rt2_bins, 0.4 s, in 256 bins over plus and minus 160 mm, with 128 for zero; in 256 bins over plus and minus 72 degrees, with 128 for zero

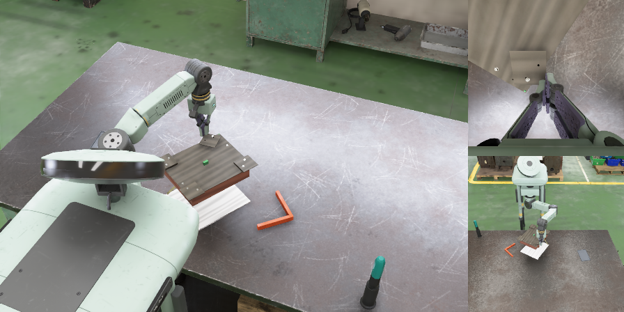R 812 107 210, 1 -4 -100, -4 100 -4, 0. Base. Camera -470 -560 1448, 67 29 -69, 39 -92 -1

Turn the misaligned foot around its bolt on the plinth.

0 126 128 128 128 129 135 254 128 128 128
